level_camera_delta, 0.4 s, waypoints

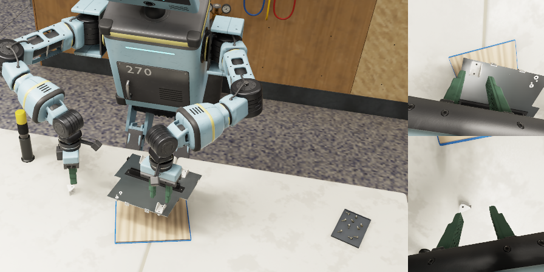R -346 1180 1301, 0 100 0, 19 0 -98, 48. L -51 1105 1146, 1 100 0, -93 1 36, 38. Base. Camera 1291, 4 60 80, 100 -7 0

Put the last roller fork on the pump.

R469544531500472501504 L501500500500500500500 B500500500
